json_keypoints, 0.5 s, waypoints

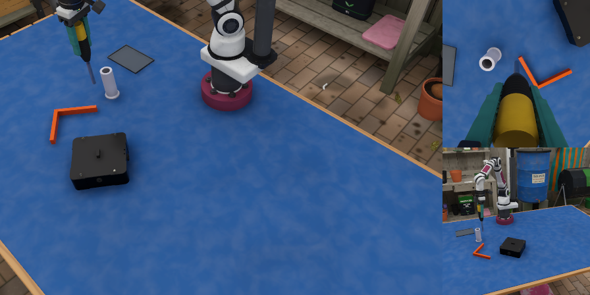R 330 -248 248, 2 -8 -100, 96 28 0, 36. Camera 776 697 961, -47 -44 -77, -68 73 0
{"arm": {"points": [327.3, -238.4, 367.1, 303.2, -255.2, 247.5, 356.9, -239.8, 247.6]}}

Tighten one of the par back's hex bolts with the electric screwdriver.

{"arm": {"points": [435.5, -155.1, 351.5, 437.1, -168.6, 231.8, 450.6, -153.8, 232.0]}}
